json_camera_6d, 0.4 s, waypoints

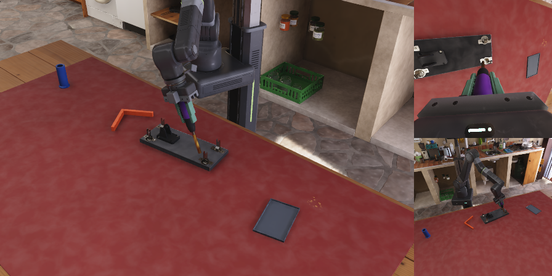R -61 -64 1460, 29 87 41, 78 4 -62, 30. Base. Camera 971, 0 -81 -59
{"arm": {"position": [-0.061, -0.064, 1.460], "rotation": [0.552, -0.500, 0.668, 0.783, 0.035, -0.621], "gripper": 0.030}, "base": [0.000, 0.000, 0.000]}

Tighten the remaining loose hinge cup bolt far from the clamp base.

{"arm": {"position": [-0.037, -0.098, 1.454], "rotation": [0.554, -0.501, 0.665, 0.813, 0.154, -0.561], "gripper": 0.000}, "base": [0.000, 0.000, 0.000]}
